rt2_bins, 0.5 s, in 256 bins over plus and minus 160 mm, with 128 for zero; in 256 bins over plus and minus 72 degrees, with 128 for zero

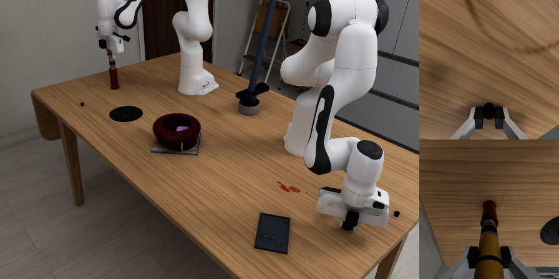R 362 -622 179, 1 -1 -100, 0 100 -1, 30. L 329 735 19, 0 1 -100, -50 87 0, 15. Camera 1236 1090 859, -57 -63 -53, -75 66 3

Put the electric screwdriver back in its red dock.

0 128 128 126 128 128 128 255 128 128 128 128 128 128 222
